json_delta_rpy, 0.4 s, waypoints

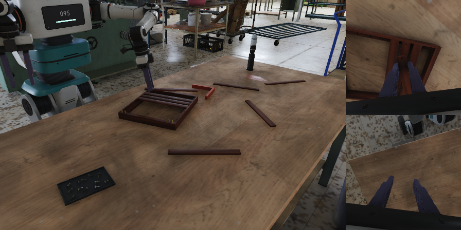R 330 -327 219, 0 0 -100, 50 87 0, 51. L 499 170 84, 14 12 -98, -58 81 2, 23. Base. Camera 1299 -700 559, -53 70 -47, 79 61 0

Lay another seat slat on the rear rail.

{"right": {"position": {"x": -0.1, "y": -0.2, "z": 0.0}}, "left": {"position": {"x": 6.8, "y": -130.4, "z": 3.1}, "rotation": {"roll": -0.9, "pitch": -0.2, "yaw": -15.5}, "grip": 0.00}}
